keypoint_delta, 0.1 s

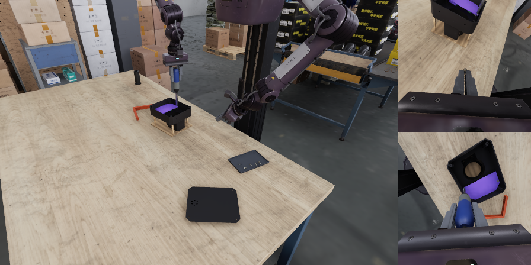R -111 395 1074, -2 100 3, -91 0 -41, 30. L 99 531 920, -58 65 49, 45 -24 86, 2. Base. Camera 1394, 1 55 83, 100 -1 0

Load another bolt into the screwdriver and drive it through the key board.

R497503506475500483530501508 L477507523487466520475460515 B500500500
